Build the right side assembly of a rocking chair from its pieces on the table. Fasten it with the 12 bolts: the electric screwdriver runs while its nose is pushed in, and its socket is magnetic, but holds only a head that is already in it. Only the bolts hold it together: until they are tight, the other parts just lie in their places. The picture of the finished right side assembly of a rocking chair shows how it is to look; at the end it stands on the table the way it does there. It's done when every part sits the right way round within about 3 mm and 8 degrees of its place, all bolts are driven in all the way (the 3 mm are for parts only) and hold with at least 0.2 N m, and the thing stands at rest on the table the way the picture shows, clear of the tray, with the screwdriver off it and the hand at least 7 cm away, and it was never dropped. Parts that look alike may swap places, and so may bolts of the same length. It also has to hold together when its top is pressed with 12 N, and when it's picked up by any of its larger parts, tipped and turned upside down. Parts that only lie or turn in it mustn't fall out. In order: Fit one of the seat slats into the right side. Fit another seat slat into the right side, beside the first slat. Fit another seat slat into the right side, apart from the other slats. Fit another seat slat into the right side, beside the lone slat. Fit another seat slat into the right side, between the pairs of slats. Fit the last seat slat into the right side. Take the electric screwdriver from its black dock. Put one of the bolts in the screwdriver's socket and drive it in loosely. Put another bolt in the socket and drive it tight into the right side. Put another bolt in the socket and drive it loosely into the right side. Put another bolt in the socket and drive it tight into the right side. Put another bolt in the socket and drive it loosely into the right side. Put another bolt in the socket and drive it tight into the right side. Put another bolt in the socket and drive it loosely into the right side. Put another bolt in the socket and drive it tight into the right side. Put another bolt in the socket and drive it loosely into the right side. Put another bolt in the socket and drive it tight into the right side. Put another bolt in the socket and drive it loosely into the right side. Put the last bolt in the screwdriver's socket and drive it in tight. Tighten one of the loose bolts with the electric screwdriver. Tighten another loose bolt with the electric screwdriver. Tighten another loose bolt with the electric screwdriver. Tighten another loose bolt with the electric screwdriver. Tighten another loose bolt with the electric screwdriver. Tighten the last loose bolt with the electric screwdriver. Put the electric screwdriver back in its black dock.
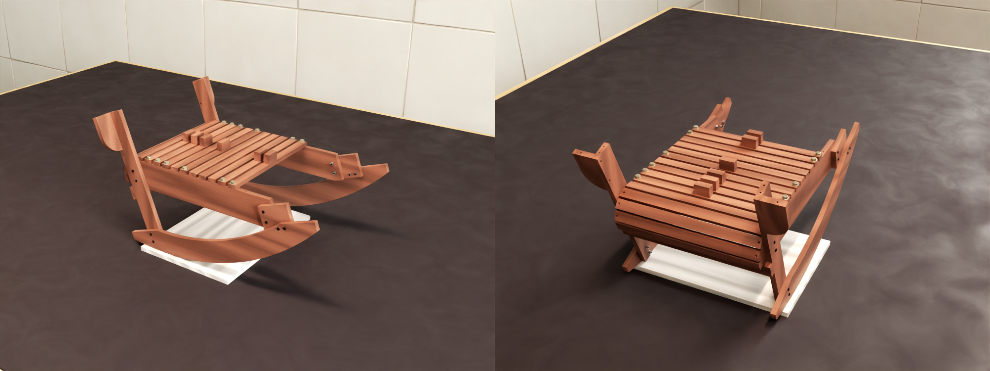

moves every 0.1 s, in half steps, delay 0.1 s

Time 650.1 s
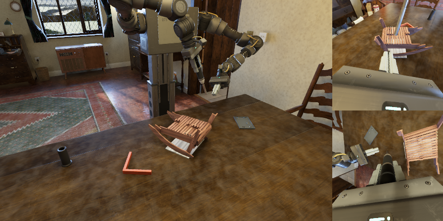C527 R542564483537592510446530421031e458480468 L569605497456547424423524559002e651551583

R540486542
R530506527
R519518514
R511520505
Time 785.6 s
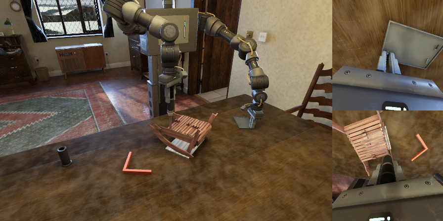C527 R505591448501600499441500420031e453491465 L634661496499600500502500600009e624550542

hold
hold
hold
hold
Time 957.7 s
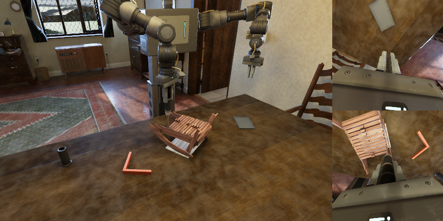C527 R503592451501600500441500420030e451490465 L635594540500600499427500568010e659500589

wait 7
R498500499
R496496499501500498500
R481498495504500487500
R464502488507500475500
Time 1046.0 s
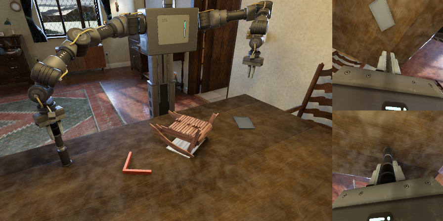C527 R376621422501600499440500420031e399527477 L635594540500600500427500568010e659499589

R500500500
hold
hold
hold
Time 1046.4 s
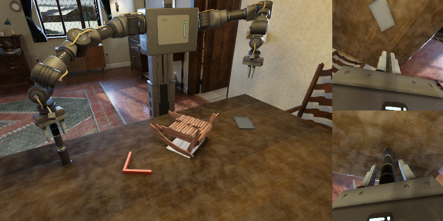C527 R376622422501600499440500420060e399527477 L635594539500600500427500568010e659499589

R500498500
R500488500
R500472500
R500450500
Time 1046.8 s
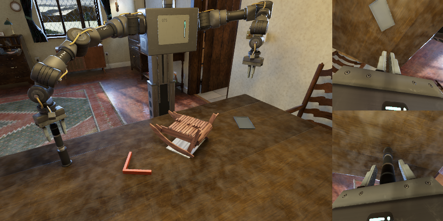C527 R376621422501600499440500420060e398526477 L635594539500600500427500568010e659499589

R499432502
R499420502
R501418502
R511422505
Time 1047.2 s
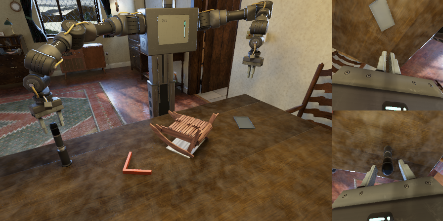C527 R376610422501600499440500420060e394517479 L635594540500600500427500568010e659499589

R521432512
R544456527
R568484540
R577498542
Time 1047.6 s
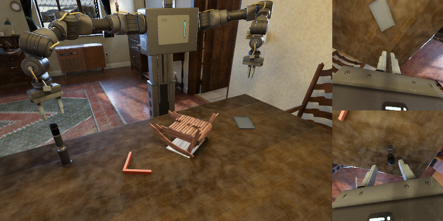C527 R381594424501600499440500420060e388509483 L635594539500600500427500568010e659499589

R577500538
R563498528
R544500521
R522500510
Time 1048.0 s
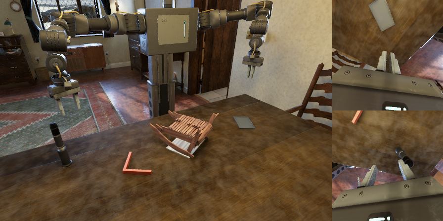C527 R396594432501600499440499420060e382508489 L635594540500600500427500568010e659499589

R509500507
R501500502
hold
hold
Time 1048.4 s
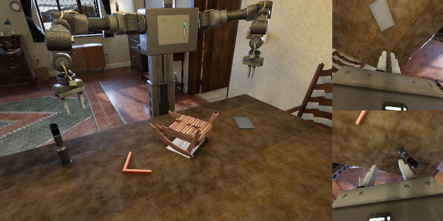C527 R398594433501600499440500420060e381508489 L635594540500600500427500568010e659499589

hold
hold
hold
hold
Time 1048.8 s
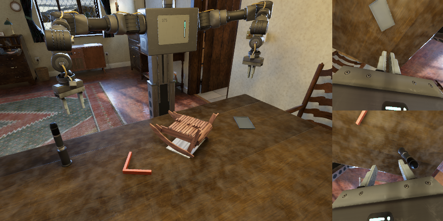C527 R399594433501600499440500420060e381508489 L635594540500600500427500568010e659499589

hold
hold
hold
hold
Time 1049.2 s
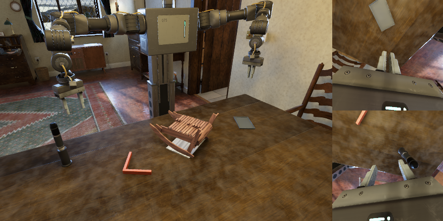C527 R398594433501600499440500420060e381508489 L635594540500600500427500568010e659499589

done
